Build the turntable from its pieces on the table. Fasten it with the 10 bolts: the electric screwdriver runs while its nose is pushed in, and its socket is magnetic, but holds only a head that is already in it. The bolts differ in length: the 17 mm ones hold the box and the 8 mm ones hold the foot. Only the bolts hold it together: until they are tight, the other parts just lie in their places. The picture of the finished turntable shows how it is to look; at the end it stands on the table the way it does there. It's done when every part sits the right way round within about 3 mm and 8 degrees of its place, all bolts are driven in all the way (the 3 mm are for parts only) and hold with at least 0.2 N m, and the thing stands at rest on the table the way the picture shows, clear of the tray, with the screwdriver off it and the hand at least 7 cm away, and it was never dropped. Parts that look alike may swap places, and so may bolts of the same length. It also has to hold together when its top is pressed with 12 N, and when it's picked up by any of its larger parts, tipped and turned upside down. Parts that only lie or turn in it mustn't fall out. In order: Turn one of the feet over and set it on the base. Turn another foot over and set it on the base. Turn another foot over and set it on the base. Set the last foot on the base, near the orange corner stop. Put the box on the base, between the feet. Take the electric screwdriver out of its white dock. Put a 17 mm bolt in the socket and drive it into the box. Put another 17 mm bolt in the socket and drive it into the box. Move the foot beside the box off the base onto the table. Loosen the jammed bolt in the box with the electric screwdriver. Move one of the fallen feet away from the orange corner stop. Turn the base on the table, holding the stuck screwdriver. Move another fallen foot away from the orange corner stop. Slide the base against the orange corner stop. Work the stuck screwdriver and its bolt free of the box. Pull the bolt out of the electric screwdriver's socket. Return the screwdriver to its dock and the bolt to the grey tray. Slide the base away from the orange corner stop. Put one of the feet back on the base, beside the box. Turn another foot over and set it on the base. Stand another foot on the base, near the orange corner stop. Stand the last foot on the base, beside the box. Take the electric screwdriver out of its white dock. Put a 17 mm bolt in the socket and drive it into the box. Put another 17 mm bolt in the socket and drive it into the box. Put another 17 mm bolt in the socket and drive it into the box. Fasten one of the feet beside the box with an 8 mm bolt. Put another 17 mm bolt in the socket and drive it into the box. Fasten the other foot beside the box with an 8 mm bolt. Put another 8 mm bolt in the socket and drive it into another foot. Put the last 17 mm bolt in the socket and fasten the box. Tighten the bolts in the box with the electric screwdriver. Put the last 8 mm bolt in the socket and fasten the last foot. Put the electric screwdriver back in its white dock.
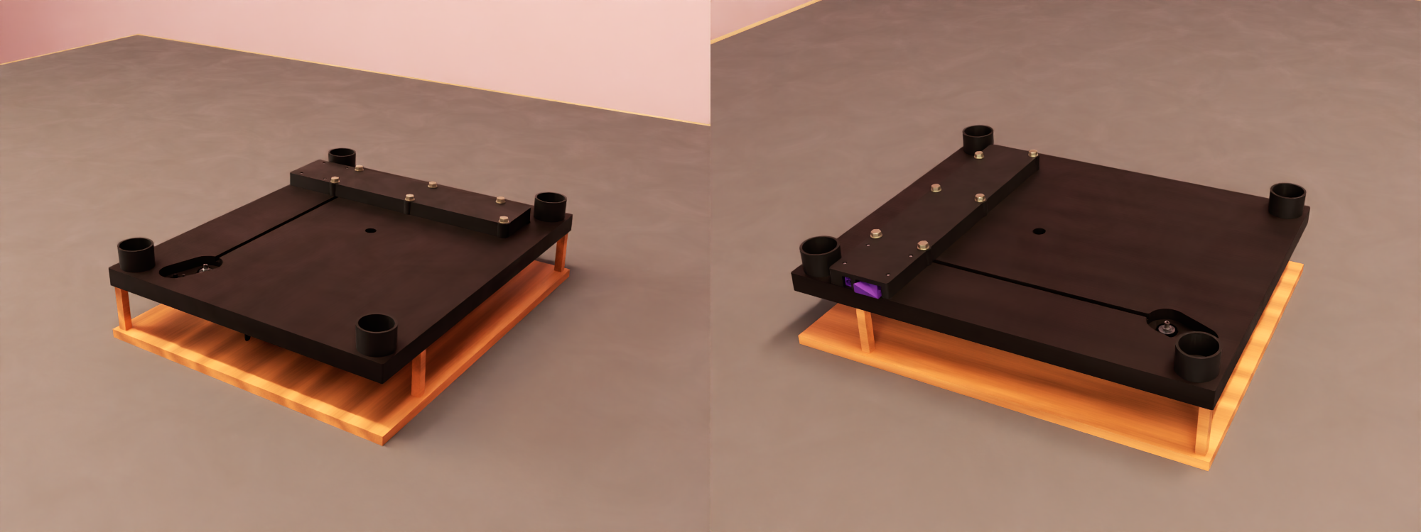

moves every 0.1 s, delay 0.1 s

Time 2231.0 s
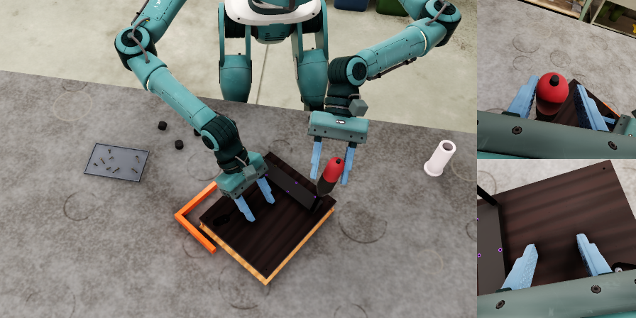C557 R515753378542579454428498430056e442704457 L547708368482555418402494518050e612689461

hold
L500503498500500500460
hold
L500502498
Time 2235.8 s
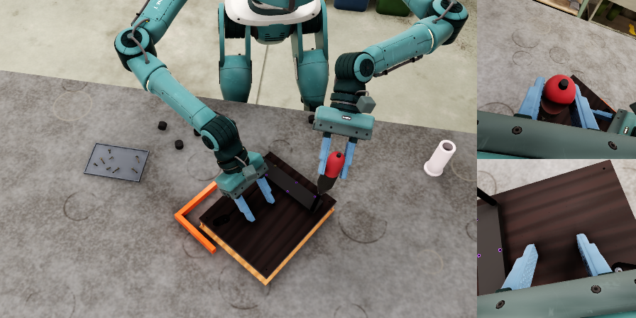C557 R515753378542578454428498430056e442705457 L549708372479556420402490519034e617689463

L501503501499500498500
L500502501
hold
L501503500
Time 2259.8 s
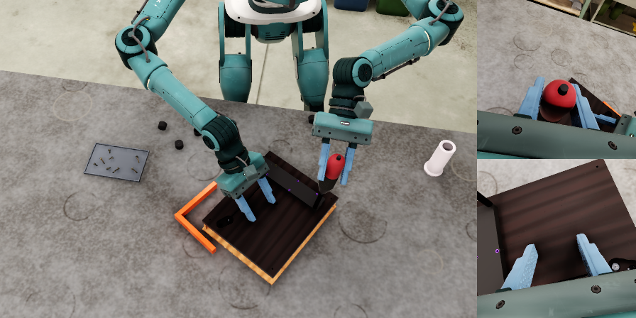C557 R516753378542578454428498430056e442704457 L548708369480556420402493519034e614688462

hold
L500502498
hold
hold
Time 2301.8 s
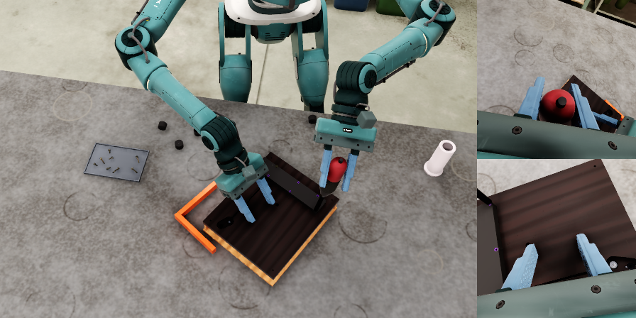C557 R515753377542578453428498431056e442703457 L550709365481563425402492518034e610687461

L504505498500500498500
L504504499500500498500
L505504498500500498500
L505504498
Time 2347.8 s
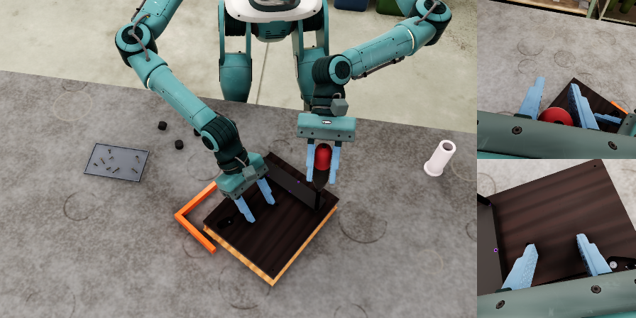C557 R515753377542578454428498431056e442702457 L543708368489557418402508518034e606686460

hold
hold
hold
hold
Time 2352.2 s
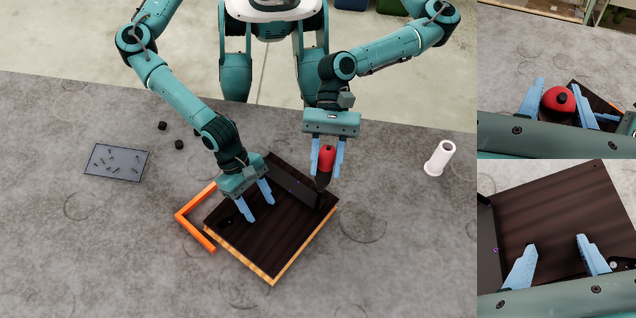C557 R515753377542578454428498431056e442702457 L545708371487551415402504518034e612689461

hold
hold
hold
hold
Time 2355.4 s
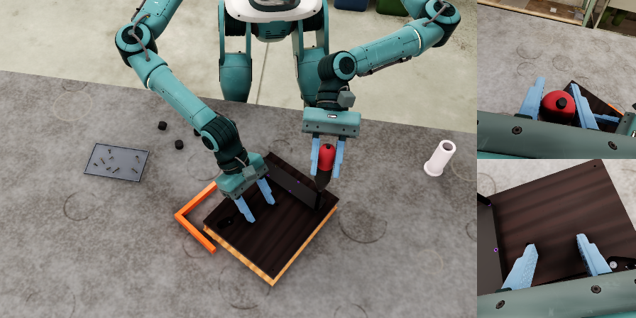C557 R515753377542578454428498431056e442702457 L545707371486550415402504518034e613689462

hold
hold
hold
hold
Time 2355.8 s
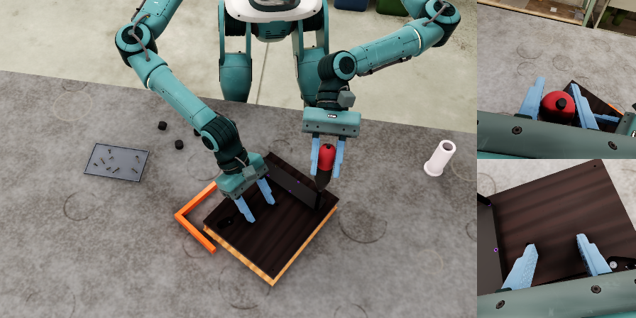C557 R515753377542578454428498431056e442702457 L545707371486550414402504518034e613689462

hold
hold
hold
hold
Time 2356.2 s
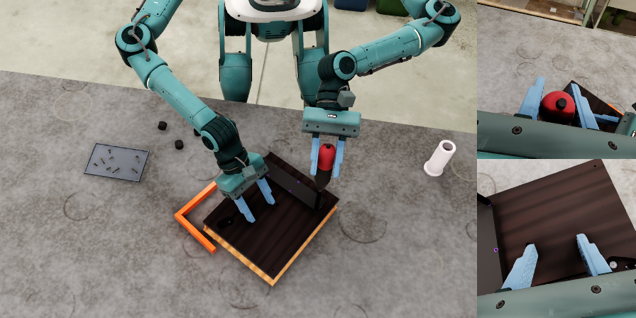C557 R515753377542578454428498431056e442702457 L545707371486550415402504518034e612689462

hold
hold
hold
hold
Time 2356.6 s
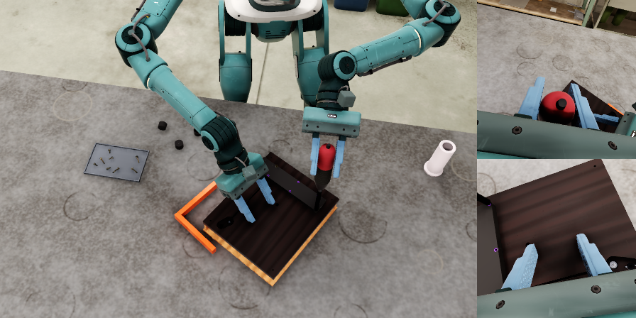C557 R515753377542578454428498431056e442702457 L545707371486550414402504518034e613689462

hold
hold
hold
hold
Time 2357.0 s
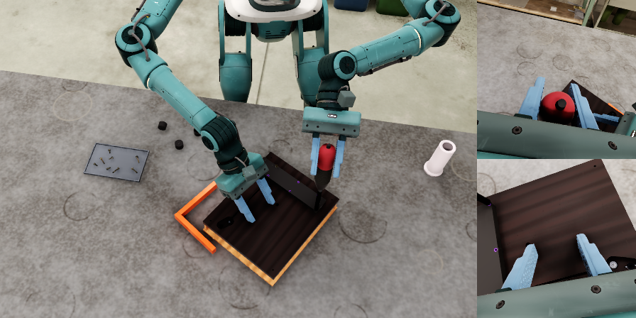C557 R515753377542578454428498431056e442702457 L545707371486550415402504518034e612689462

L500504498
hold
L500503499
hold
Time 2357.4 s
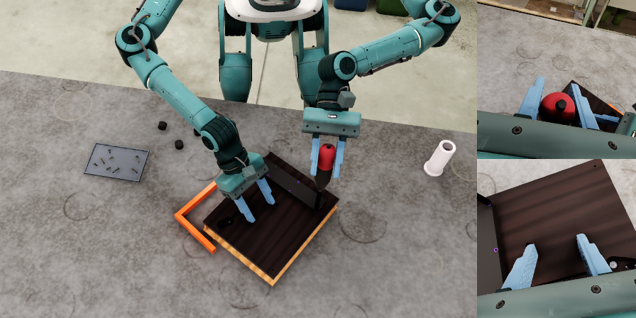C557 R515753377542578454428498431056e442702457 L545707371486550414402504518034e612689462

hold
L500504499
L500503499
hold
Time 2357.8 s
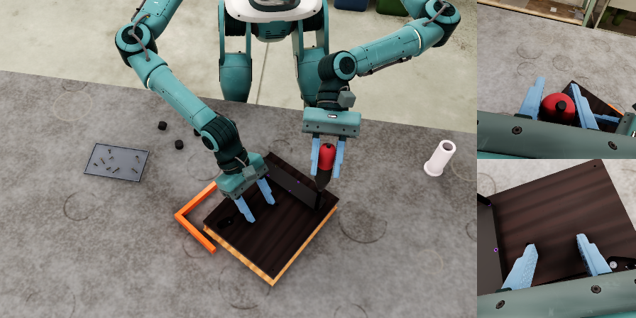C557 R515753377542578454428498431056e442702457 L545707371486550414402504518034e612689462

hold
hold
hold
hold
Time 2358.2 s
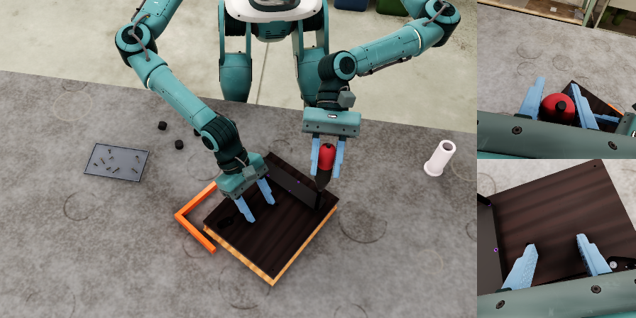C557 R515753377542578454428498431056e442702457 L545707371486550415402504518034e612689462

hold
hold
hold
hold
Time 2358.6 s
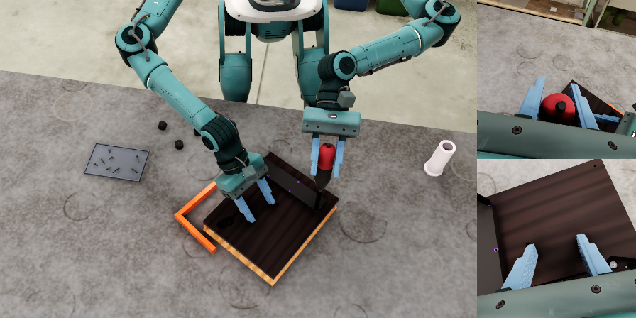C557 R515753377542578454428498431056e442702457 L545707371486550415402504518034e612689462

hold
hold
hold
L500504499
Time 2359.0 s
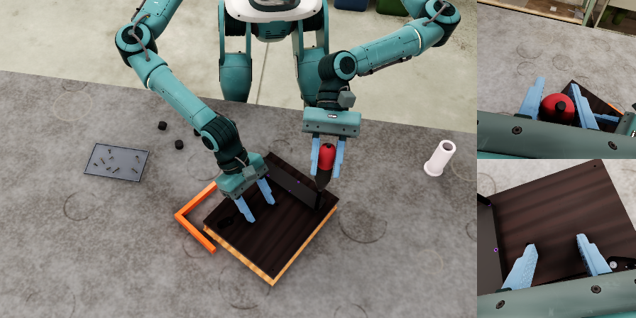C557 R515753377542578454428498431056e442702457 L545707371486550415402504518034e612689462

hold
hold
hold
hold
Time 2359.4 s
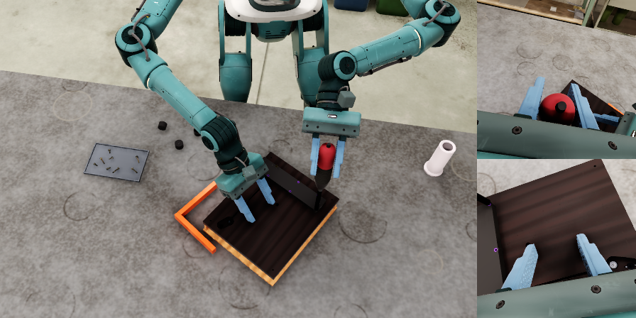C557 R515753377542578454428498431056e442702457 L545707371486550414402504518034e612689462

L500503499
hold
hold
L500503498502496499500
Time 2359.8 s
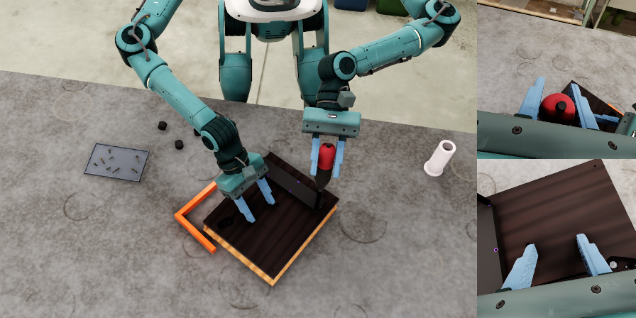C557 R515753377542578454428498431056e442702457 L545707371486550414402504518033e612689462

L499503498502492499500
L498503497502489499500
L498503497502489499500
L496503497502489499500
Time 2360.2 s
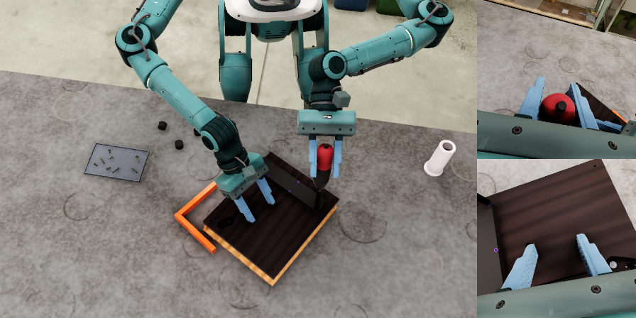C557 R515753377542578454428498431056e442702457 L545707371499550413400506504034e606688460

L496503497502490500500
L496503497502493500500
hold
L495503498502500501500
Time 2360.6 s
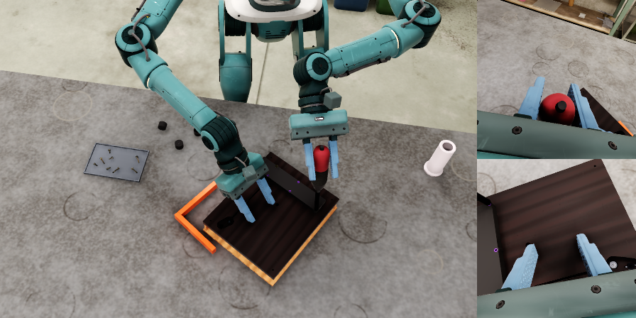C557 R515753377542578454428498431056e442702457 L545707370509550414400507493034e600687459

hold
L495503498503500501500
hold
L495503498502500501500
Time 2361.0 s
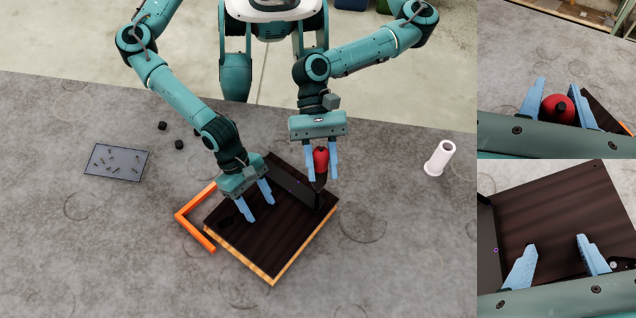C557 R515753377542578454428498431056e442702457 L545707369510551414401508493033e599687459

hold
L495503498502500501500
hold
L495504498503501501500
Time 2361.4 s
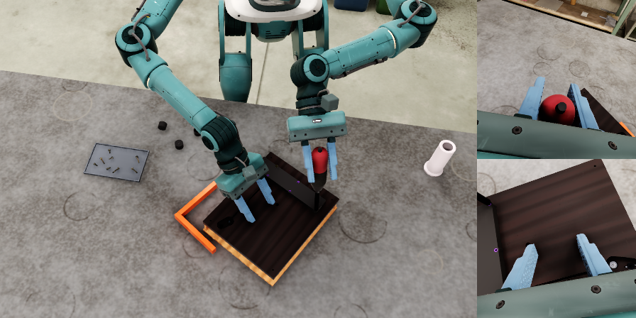C557 R515753377542578454428498431056e442702457 L544707369511551415401509493034e598687459

L494504498
hold
hold
L496503499502500502500
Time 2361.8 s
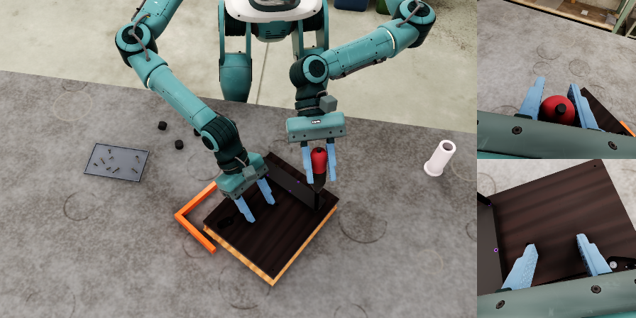C557 R515753377542578454428498431056e442702457 L544707368511552415401510494034e597687459

hold
hold
hold
L496503499
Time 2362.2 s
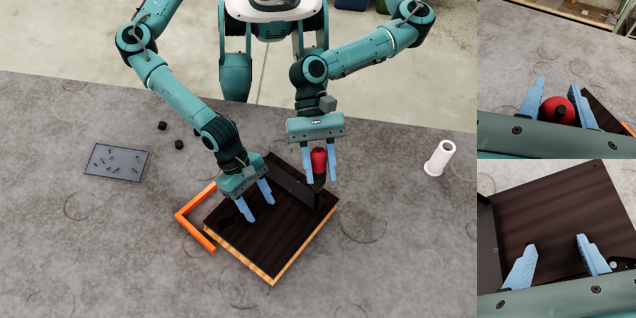C557 R515753377542578454428498431056e442702457 L544707368511552415401510494034e597687459

hold
hold
hold
hold
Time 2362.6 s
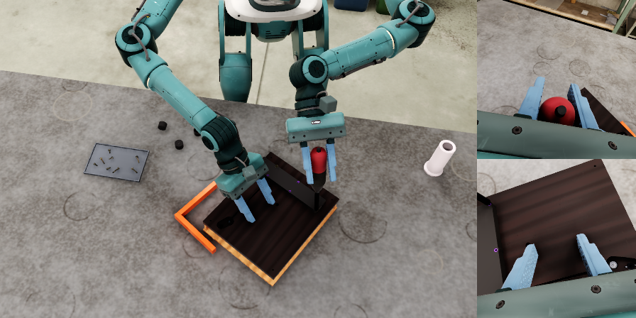C557 R515753377542578454428498431056e442702457 L544707368511552415401510494033e597687459

hold
hold
hold
hold
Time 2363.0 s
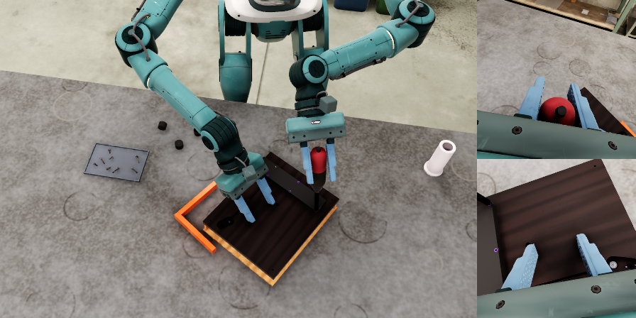C557 R515753377542578454428498431056e442702457 L544708368511553416401510494034e597687459

hold
hold
hold
hold
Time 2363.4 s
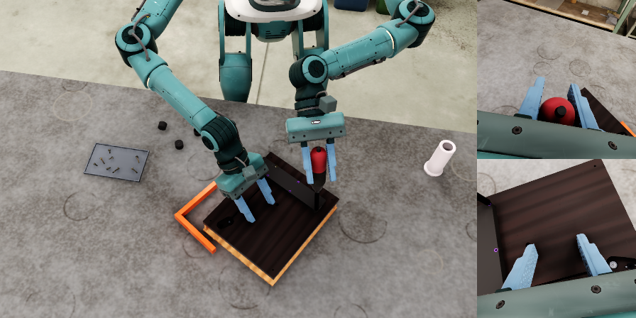C557 R515753377542578454428498431056e442702457 L544707368511552415401510494034e597687459

hold
hold
L496503498
L496503496503500502500
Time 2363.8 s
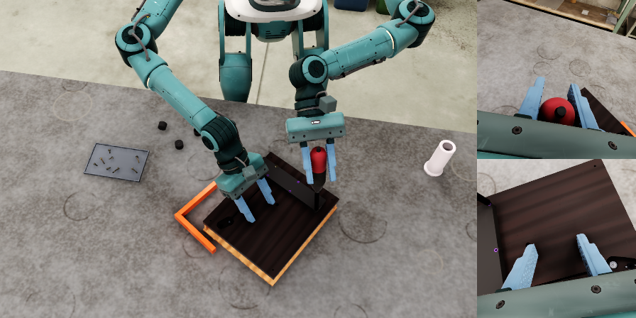C557 R515753377542578454428498431056e442702457 L544707368511552415401510493034e597686459

L495504494
L495502493504500501500
L495502493504500501500
L496502493504500501500
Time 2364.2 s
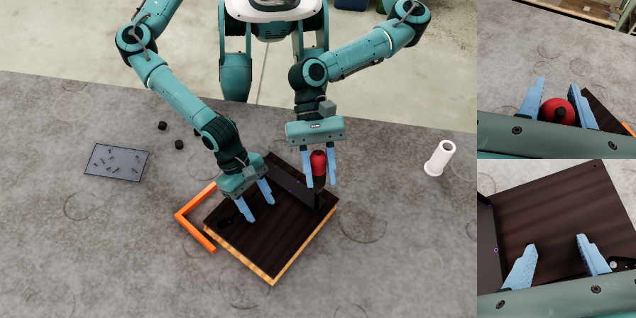C557 R515753377542578454428498431056e442702457 L544708366512555417401511494034e594686458

L496501494
L496501496502500501500
L497502496502500502500
L497501496
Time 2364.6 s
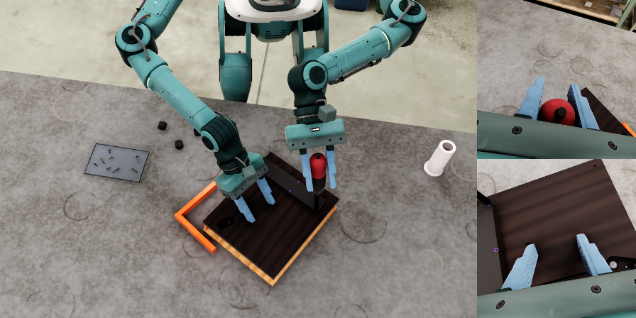C557 R515753377542578454428498431056e442702457 L544708364512557419401512494033e592685458

L497501497502500502500
L497502497
L497502496
L497502496502500501500
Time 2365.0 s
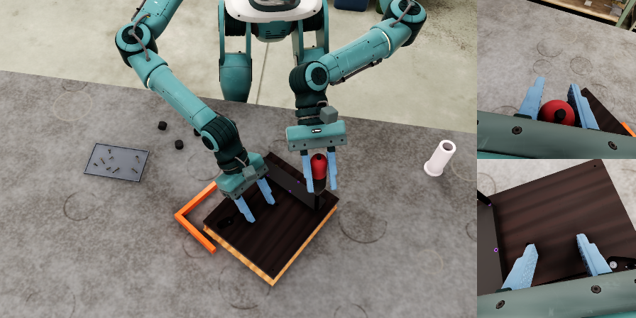C557 R515753377542578454428498431056e442702457 L544708364511557419401511494033e591685458

L497502496503500501500
hold
L497502497
L497502497502500501500
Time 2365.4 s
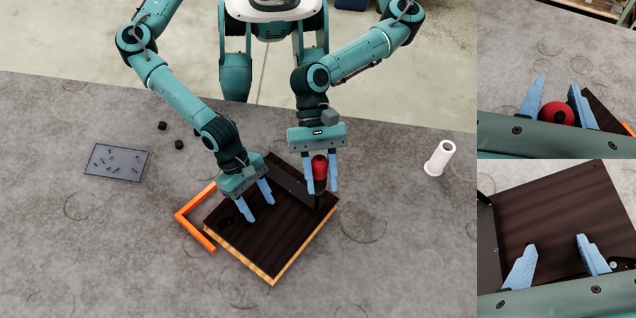C557 R515753377542578454428498431056e442702457 L544708363511559420401511494033e591685458

L497503497
L497502497
L497502498
hold
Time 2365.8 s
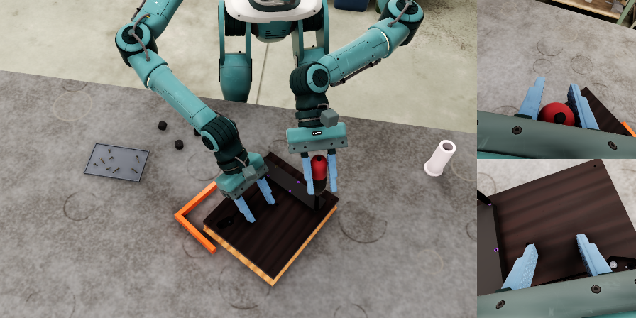C557 R515753377542578454428498431056e442702457 L544708363511559420401511495034e590685458

hold
hold
hold
hold
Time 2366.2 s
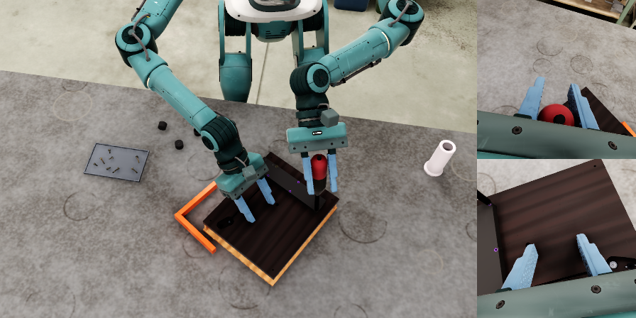C557 R515753377542578454428498431056e442702457 L544708363511559420401512495034e590685458

hold
hold
hold
hold
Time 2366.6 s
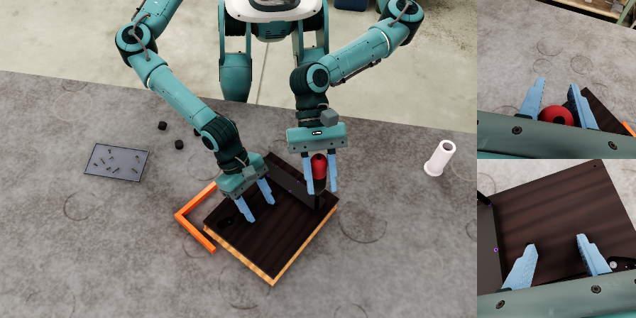C557 R515753377542578454428498431056e442702457 L544708363511559420401512495034e590685458

L498503498
L497502498
hold
hold
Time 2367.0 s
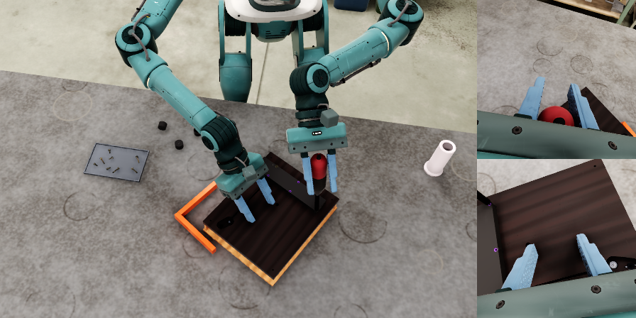C557 R515753377542578454428498431056e442702457 L544708363512559420401512494034e590685458

hold
hold
L498503498
L498502498
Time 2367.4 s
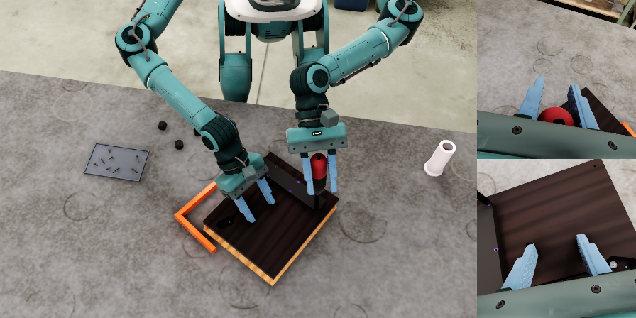C557 R515753377542578454428498431056e442702457 L544708363511559420401512494034e590685458

L499502499
L499501500
L500501500501500501500
L501499500501500500500
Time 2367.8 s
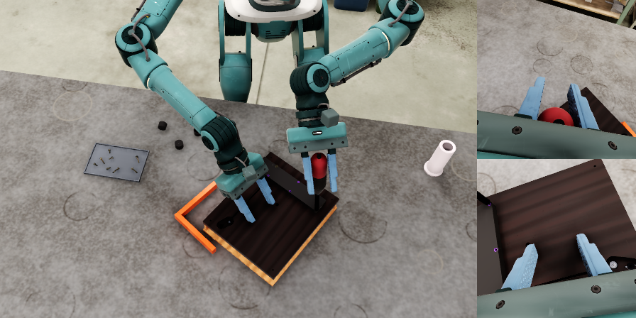C557 R515753377542578454428498431056e442702457 L544708363511559420401511495033e591685458

L502499500501500500519
hold
L500500499501500500500
hold
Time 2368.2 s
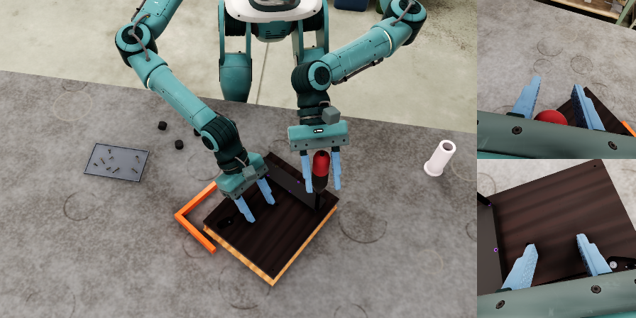C557 R515753377542578454428498431056e442702457 L544707363511559420401511495052e592685458

hold
hold
hold
hold
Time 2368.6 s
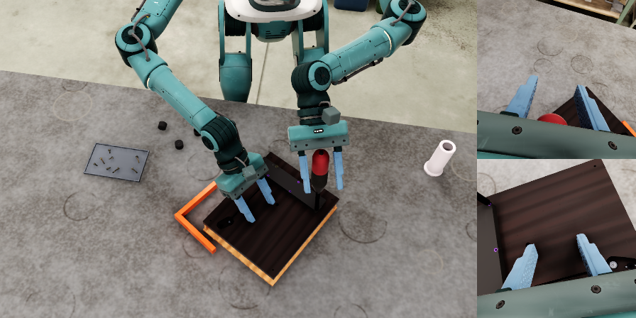C557 R515753377542578454428498431056e442702457 L544707363511559420401512495052e591685458

L500502501500500500500
L500503506499500501500
L500504510
L500505512499499501500
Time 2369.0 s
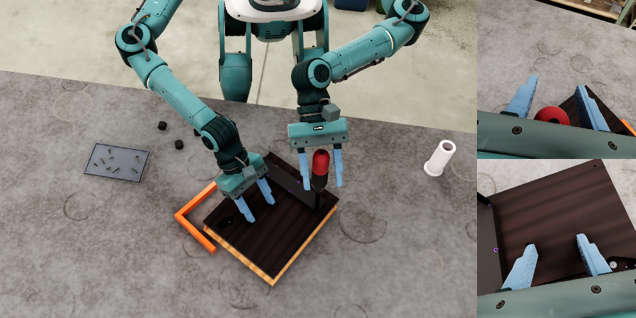C557 R515753377542578454428498431056e442702457 L544708367510558420401511495052e595685458

L500504509
L500503503
L500502499
hold
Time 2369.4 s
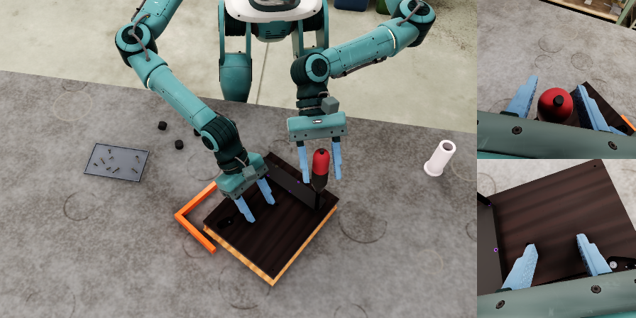C557 R515753377542578454428498431056e442702457 L544708370511558419401510494052e597686459

hold
hold
hold
hold
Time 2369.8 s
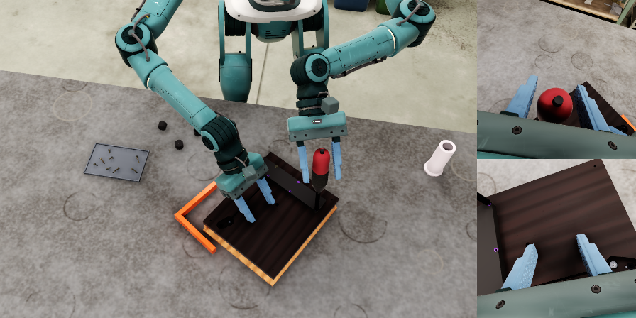C557 R515753377542578454428498431056e442702457 L544708370511558419401510494052e597686459

hold
hold
hold
L500502499499500501500
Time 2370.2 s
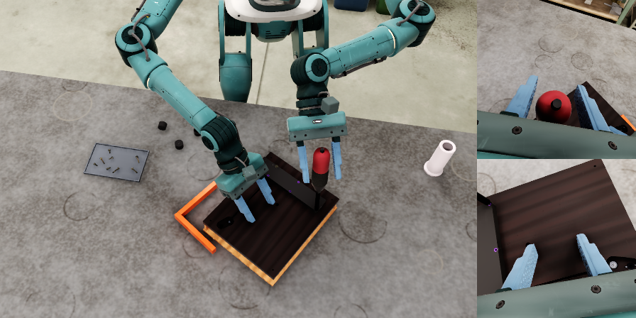C557 R515753377542578454428498431056e442702457 L544708370511558419401510494052e597686459

L501503501498500501500
L502504502497500500500
L501503503497501500500
hold
